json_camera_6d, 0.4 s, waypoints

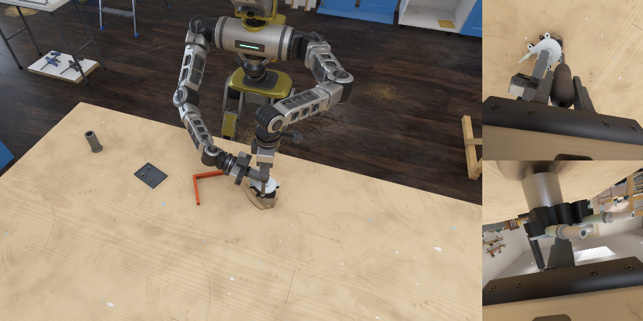R 84 65 1110, 92 39 -2, 32 -72 61, 0. L 75 26 993, 1 65 76, -17 75 -64, 32. Base. Camera 1002, -1 -65 -76
{"right": {"position": [0.084, 0.065, 1.110], "rotation": [-0.226, 0.570, 0.790, 0.324, -0.721, 0.613], "gripper": 0.000}, "left": {"position": [0.075, 0.026, 0.993], "rotation": [0.986, 0.124, -0.114, -0.169, 0.747, -0.644], "gripper": 0.032}, "base": [0.000, 0.000, 0.000]}

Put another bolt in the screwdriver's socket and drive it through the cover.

{"right": {"position": [0.083, 0.070, 1.115], "rotation": [-0.241, 0.561, 0.792, 0.324, -0.723, 0.610], "gripper": 0.000}, "left": {"position": [0.075, 0.019, 0.983], "rotation": [0.986, 0.130, -0.109, -0.169, 0.744, -0.646], "gripper": 0.022}, "base": [0.000, 0.000, 0.000]}
